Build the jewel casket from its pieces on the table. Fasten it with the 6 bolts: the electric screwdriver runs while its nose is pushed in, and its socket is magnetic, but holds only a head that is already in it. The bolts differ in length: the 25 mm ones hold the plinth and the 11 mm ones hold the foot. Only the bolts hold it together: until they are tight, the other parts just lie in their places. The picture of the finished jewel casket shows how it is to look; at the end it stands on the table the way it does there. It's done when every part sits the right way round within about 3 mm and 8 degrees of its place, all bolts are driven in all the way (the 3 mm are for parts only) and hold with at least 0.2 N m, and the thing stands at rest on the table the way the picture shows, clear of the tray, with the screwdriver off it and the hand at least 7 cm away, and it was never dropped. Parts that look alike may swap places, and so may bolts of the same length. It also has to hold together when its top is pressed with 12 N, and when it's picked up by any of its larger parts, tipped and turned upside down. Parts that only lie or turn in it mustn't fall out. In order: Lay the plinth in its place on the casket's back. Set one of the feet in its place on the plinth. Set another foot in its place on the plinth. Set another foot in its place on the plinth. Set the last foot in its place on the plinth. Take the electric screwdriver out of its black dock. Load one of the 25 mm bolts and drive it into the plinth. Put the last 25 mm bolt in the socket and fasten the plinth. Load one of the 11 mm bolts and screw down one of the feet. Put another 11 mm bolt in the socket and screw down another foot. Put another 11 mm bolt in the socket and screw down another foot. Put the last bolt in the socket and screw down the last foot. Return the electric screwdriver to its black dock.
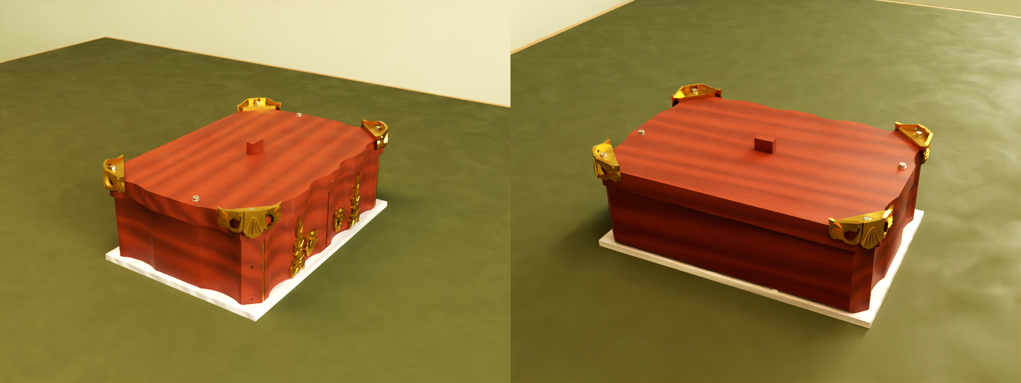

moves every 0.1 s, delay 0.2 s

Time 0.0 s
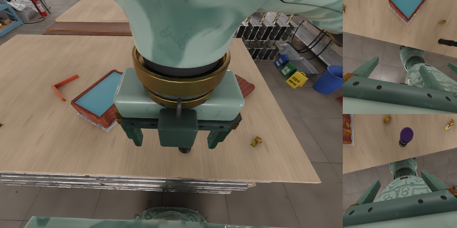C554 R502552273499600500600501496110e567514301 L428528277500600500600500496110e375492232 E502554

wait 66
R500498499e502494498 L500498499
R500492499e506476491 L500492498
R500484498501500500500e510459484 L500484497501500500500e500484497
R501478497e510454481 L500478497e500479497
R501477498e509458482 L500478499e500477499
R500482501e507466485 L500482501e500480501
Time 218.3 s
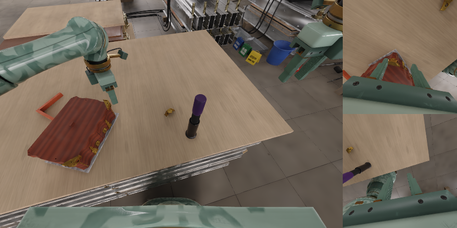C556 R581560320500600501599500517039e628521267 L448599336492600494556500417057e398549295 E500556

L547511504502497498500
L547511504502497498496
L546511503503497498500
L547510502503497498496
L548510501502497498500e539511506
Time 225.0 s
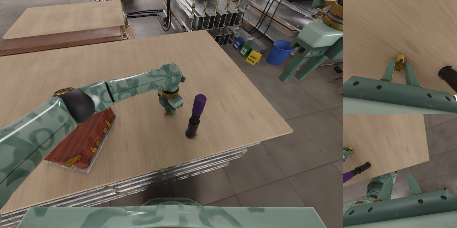C556 R581561320500600501599500517039e628521267 L499630340499600501563501422025e438567301 E500556

hold
hold
L500500499500500500504
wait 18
L500498500
L499489499
L499477499
L499467500
L498460500
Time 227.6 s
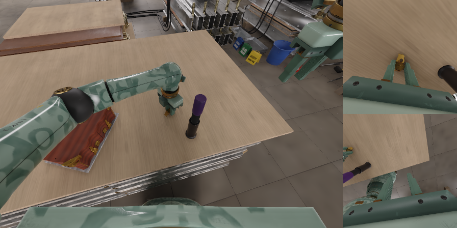C556 R581561320500600501599500517039e628521267 L498628340499600501563501422025e437566302 E500556

L499457500
L501455499499500500500
L501455499
L500456499
L499456499
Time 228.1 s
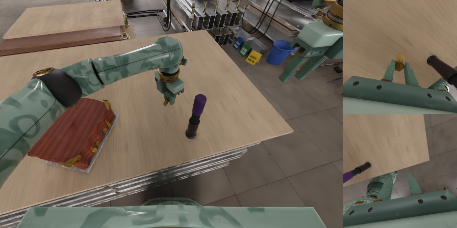C556 R581561320500600501599500517039e628521267 L498606340500600501563501422025e434554306 E500556

L499455499
L500455499
L501456498
L501458499e504474500
L499461501
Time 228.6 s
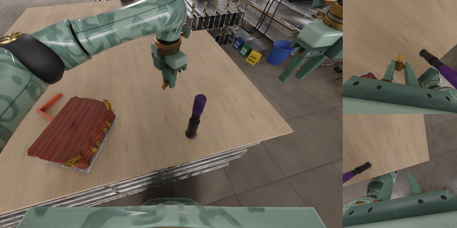C556 R581561320500600501599500517039e628521267 L498582340500600501563501422025e433537308 E500556

L500468501
L501475500
L501487499
L500496499
hold
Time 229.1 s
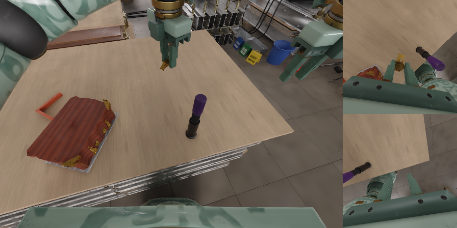C556 R581560320500600501599500517039e628520267 L498563340500600501563501422025e436523307 E500556

hold
hold
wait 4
B499506506
B497519518
L496499499500500499500 B495532530
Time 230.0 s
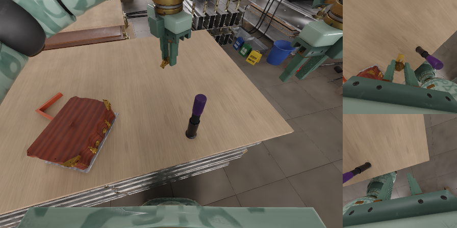C556 R581560320500600501599500517039e626520267 L498562339499600501563501422025e434523306 E500556

B493541540
B492547546
B492550548
B492548546
B493542541
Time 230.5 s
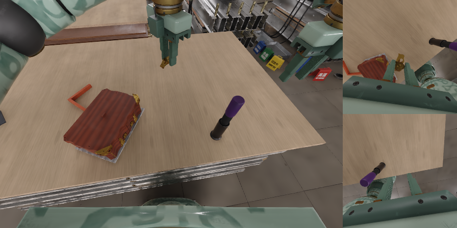C556 R581560320500600501599500517039e624520269 L498562339500600501563501422025e431523305 E500556

B495531530
B497518517
B499510509
B502514513
B503527526
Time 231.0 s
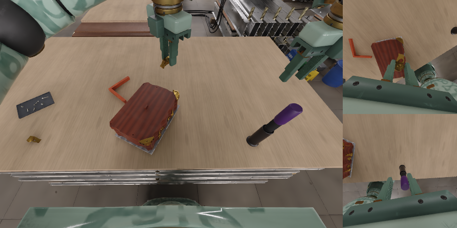C556 R581560320500600501599500517039e627520267 L498562339500600501563500422025e435523307 E500556

B504540538
B504549546
B504553549
B504551547
B504544542
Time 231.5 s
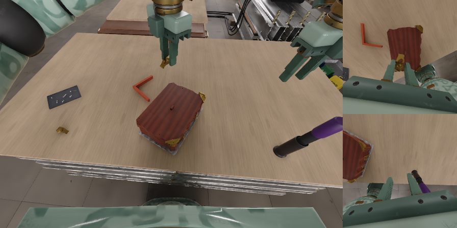C556 R581560320500600501599500517039e628520266 L498562339500600501563501422025e436523307 E500556

L501499499 B504533532
B502519518
hold
R504500498500500501500
hold
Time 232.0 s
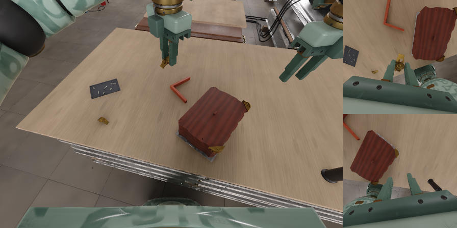C556 R581560320501600501599499517039e629520266 L499562339501600501563500422025e437523307 E500556

hold
hold
hold
hold
hold
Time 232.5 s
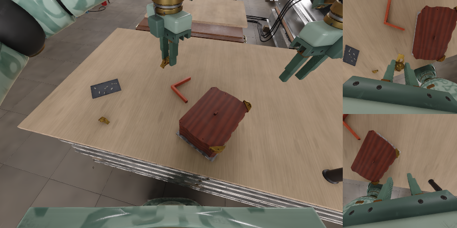C556 R581560320500600501599500517039e628520267 L498562340500600501563501422025e436523307 E500556

hold
hold
hold
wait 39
R498499500500499500506 L500500499500502499500
R487499500500494501500 L499502497502511494500
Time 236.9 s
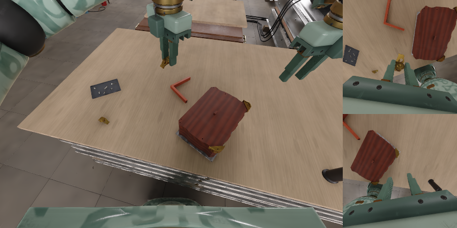C556 R581560320500600501599500517039e628520267 L498562339500600501563501422025e436523307 E500556

R474499501499487502508 L498505494503521488500
R462499502499482503500 L498507493504527484500
R455499502499479504508 L499507492506530482500
R453499502498477505500 L499508492508531482500e479550493
R453499502498477505508 L499508491510531482500
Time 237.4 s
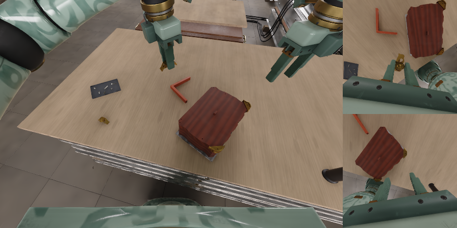C556 R568560321496600499592504538060e621519276 L498564337520598503533496406025e424538307 E500556

R453499503499476505500 L498508492513530482500
R455499503499476505504 L497507492515529482500
R456499503500477505500 L497506492516528482500
R455500504501477506500 L498506492518527482500e499548478
R454500505501477506500 L498506492521525482500
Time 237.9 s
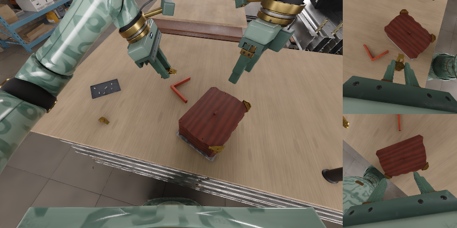C556 R542560323490599492565513575072e606520291 L497568333555584503477518404025e417566298 E500556

R454499506501477506500 L497505492523523482500
R453498506501477507500 L497505492524522482500e511542471
R452498505501478507500 L497505492525520482500
R456499505501479506500 L497504492526518483500
R461499505502482506500e464512511 L497503492526515484500e520529472
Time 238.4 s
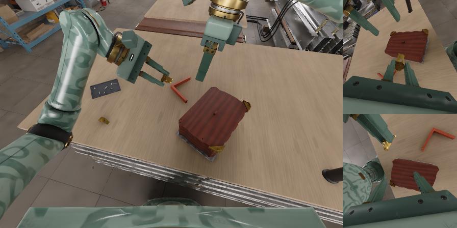C556 R519559326484598487529517594072e590523301 L496571329579561502455561434025e419586286 E500556

R473499503502487504500 L498503494520511487500
R484499501501492503500 L500502496513508491500
R490499501501495502500 L500501497508505495500
R494499501 L500500498505503497500
R496499500500499501500 L500499498504502498500
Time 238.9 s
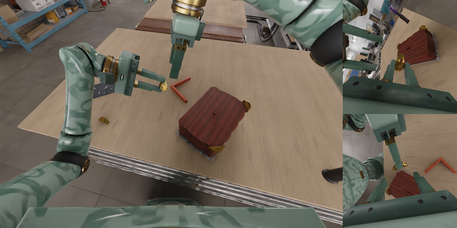C556 R501559328480596483498517599072e574528306 L494572326593537500464590476025e428599273 E500556

R497498499500499501500
R499499499 L500500499
hold
hold
hold
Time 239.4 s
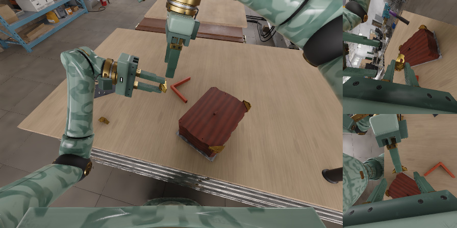C556 R498559328479596483495517598072e571528307 L494573325594534500466593483025e429600272 E500556

L500499500501500500500
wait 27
R499502499500500500503
R497511497500500499500
R495519495500500499495
R494521495
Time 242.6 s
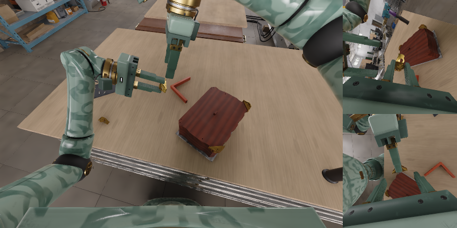C556 R498561328480596482495517598075e571529307 L494573326594534500466593484025e429600272 E500556

R494518495
R496513496
R498510497
R499506499
R500504499500500500503
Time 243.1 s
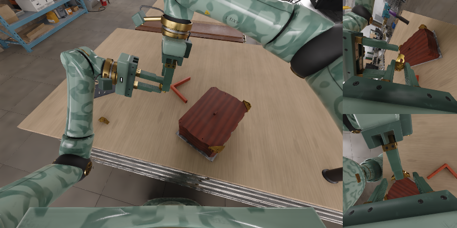C556 R496570326480596483495517598068e570535307 L494573326594534500466593483025e429600272 E500556

R500502499
R500501499501500500495
hold
hold
R500499500500500500464
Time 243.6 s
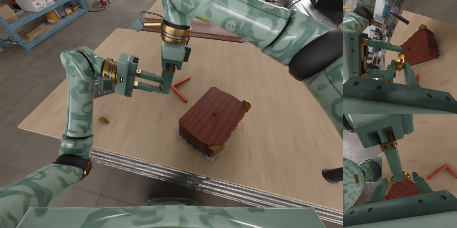C556 R495572326480597483495516599066e570536307 L494573326594534500466593483025e429600272 E500556

hold
L500500499
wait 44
L500500499500500500514
hold
hold
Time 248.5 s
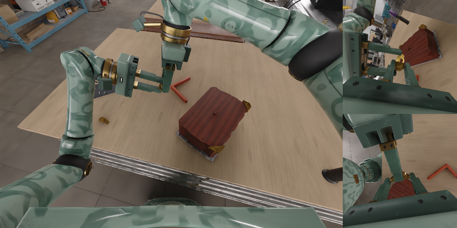C556 R495572326480597483495516599053e570536307 L494573325594534500467593483025e429601272 E500556

hold
hold
L491496500
L479491500
L467489499497499504506e469488506
L459489498492497510503
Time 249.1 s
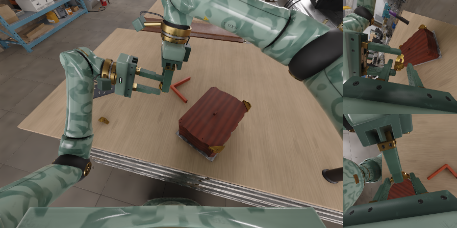C556 R495572326480597483495516599053e570536307 L491572326594534500466593483039e425599272 E500556

L455501498488493517500
L455518499485490522500e449473499
R507502503499505498500 L457529500484488524500
R517506510498513496500 L459533501485487524500
R527510517497520494500 L460534503487486524500e472479494
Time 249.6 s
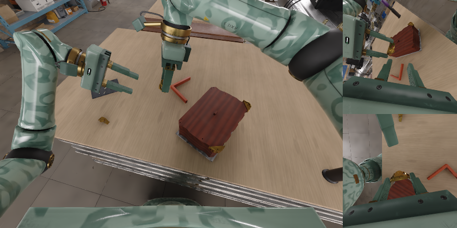C556 R495572326480597483495516599053e571536307 L471573325583556502449578464042e403589274 E500556

R534512521496525492500 L460534504488486524500
R537513522496527491500 L460534504490485524500
R537513523497529491500 L459533503491483524500
R536513523497529491500e512499497 L460532502493482524500e489490496
R537513524497529491500 L459533501494482524500
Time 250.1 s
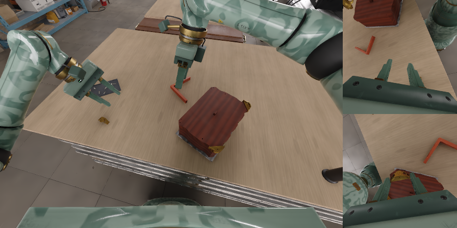C556 R512578336486598484541520589053e580534305 L446594327545589502437534430042e386576270 E500556

R538514525498529491500 L464532501496483523500
R539513525499529491500 L470530502497484521500
R540513524500529491500 L481525501498488514500
R540514524500529491500 L492518500500495507500
R536514522500527492500 L499512499
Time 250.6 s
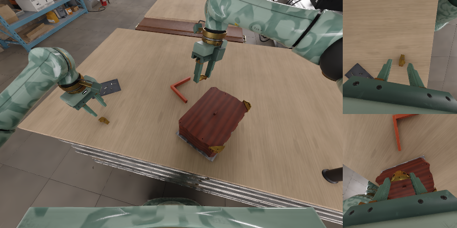C556 R533586350494599485585513551053e584534304 L426612329505600501456503410042e384574269 E500556

R530514519500524493500 L500507500500500500500
R520513513501518495500 L500504500
R510512507501510497500 L500502499
R503509502501505498500 L500501499
R500506500
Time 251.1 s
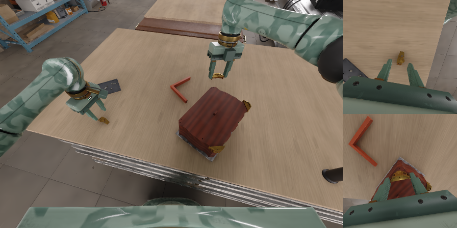C556 R549593360500599486599502511053e583535304 L425617329501600501458502409042e385576268 E500556

R499504499
R499502499500500500500
hold
hold
hold
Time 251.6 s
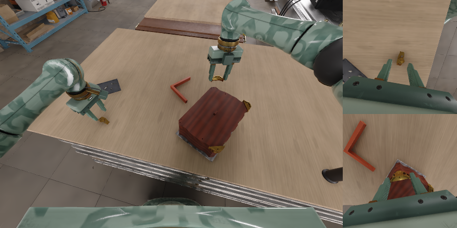C556 R550597361501599486600500506053e583537304 L425618329501600501458502409042e385577268 E500556

hold
hold
hold
hold
R500500499
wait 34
R499507497
R497516494501501500500
R497520494
R498517496
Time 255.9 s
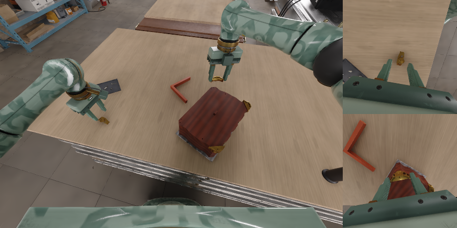C556 R549598360501599486600500507053e583538304 L425618329501600501458502409042e385577268 E500556

R499511498501500501500
R499505499
R500502499
R499501499
R500501498
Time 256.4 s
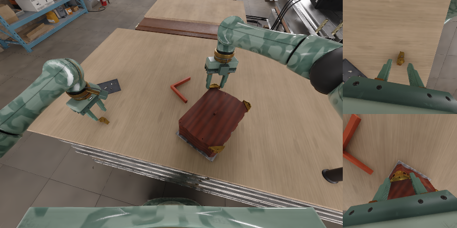C556 R548606358500599488600500506053e585542304 L425618329501600501458502409042e385577268 E500556

R500500497
R500501497
R500501498
R500500497
R499500496
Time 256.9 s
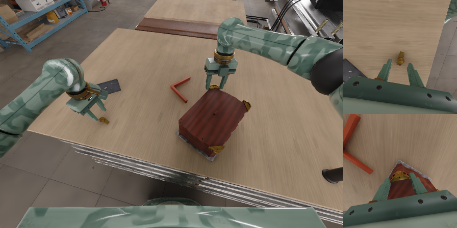C556 R548607358500599488600500506053e585542303 L425618329501600501458502409042e385577268 E500556

hold
R498501496
hold
R499502496
R500502496
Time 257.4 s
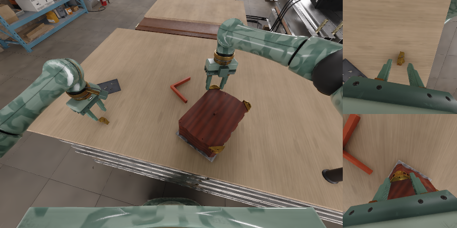C556 R548607357501599489600500506053e586542303 L425618329501600501458502409042e385577268 E500556

R501502497
hold
R500502497
R499503498
hold
R500503498499500500500
hold
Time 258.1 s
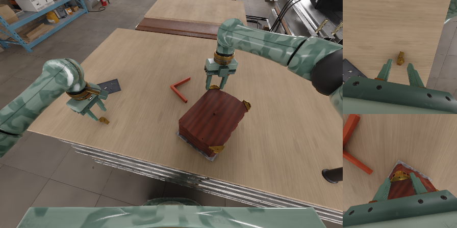C556 R548607358501599489600500506053e585543303 L425618329501600501458502409042e385577268 E500556

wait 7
R499502499
R499501499500500500515
R499501499500500500505
hold
R500499500
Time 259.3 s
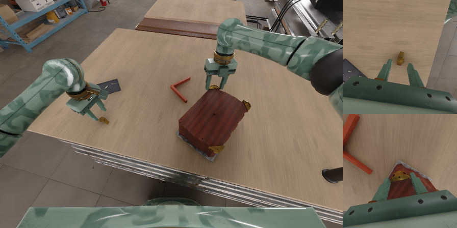C556 R548608357501599488600500506057e585543303 L425618329501600501458502409042e385577268 E500556

R501499500500500500506
R500498500
R500498500500500500504
R500497500
R500496500
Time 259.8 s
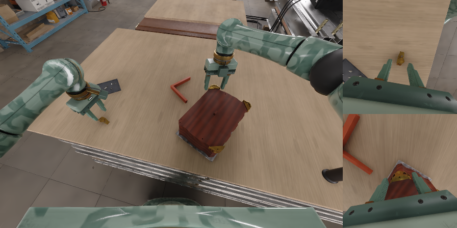C556 R548607358501599488600500506068e585542303 L425618329501600501458502409042e385577268 E500556

R500491499
R500485499
R500480500
R500477500
R500480500
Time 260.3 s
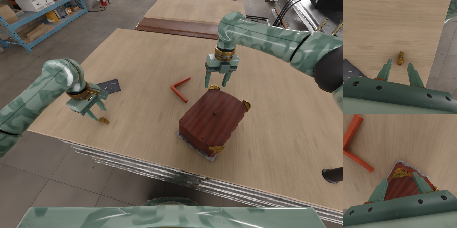C556 R548601358501599488600500506068e586539304 L425618329501600501458502409042e385577268 E500556

R500485500
R500491499
R500497499
hold
hold
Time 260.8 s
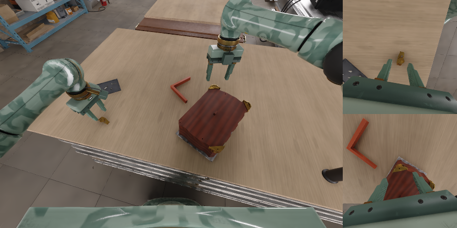C556 R548594358501599488600500506068e586535304 L425618329501600501458502409042e385577268 E500556

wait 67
L498505499e503506498
L495515498500500501500
L494521497
L496519498
L498515499
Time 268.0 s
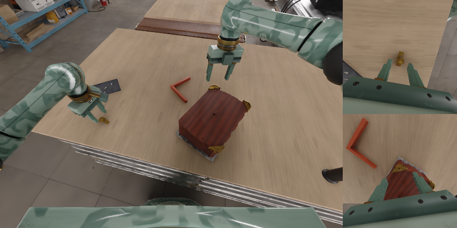C556 R548594358501599488600500506068e586536303 L423622328501600501458501409042e386579267 E500556

L499510500
L500506500
L500503501
L500502500
hold
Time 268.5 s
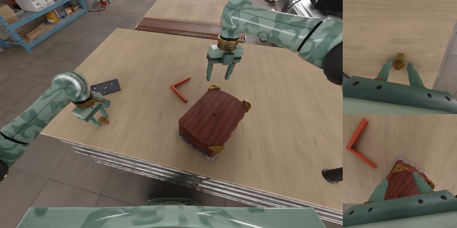C556 R548594358501599488600500506068e586535303 L422629328501600501458501409042e388583264 E500556

hold
L500499500500501500493
hold
L500499499500500500493
L500499499500500500493
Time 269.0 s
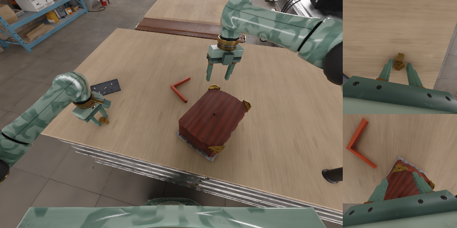C556 R548594358501599488600500506068e586535303 L422629328501600501457501409035e388583264 E500556

L500500500500500500493
L500500500500500500493
L500500500500500500493
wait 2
L500500499501500500504
hold
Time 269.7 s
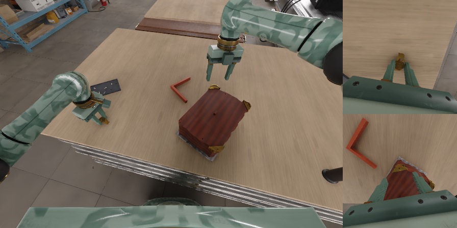C556 R548594358501599488600500506068e586536304 L422629328501600501458501409025e388583265 E500556

hold
hold
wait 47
R499499499500499500504 L500498500
R494495496500494502500 L500488500
R488491491500488504500 L502476499500501499500
